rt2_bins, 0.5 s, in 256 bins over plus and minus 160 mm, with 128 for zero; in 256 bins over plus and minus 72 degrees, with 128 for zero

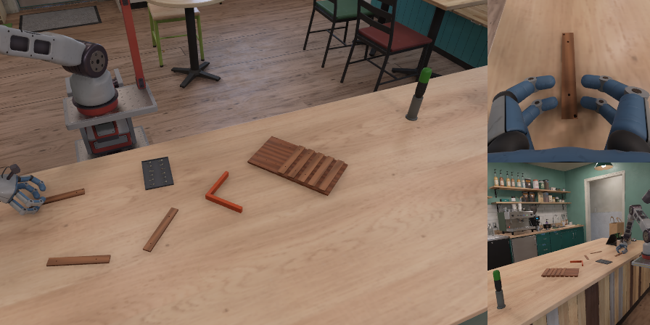R 705 -233 15, 2 70 -71, 100 -2 0, 35, tips 18 -26 131, 18 25 130, -18 25 130, -18 -25 130. Base. Camera 1758 40 928, -70 28 -66, 38 93 0

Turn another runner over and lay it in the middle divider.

0 128 128 128 128 128 128 220 128 134 127 128 119 126 128 119 126 128 137 126 128 128 128
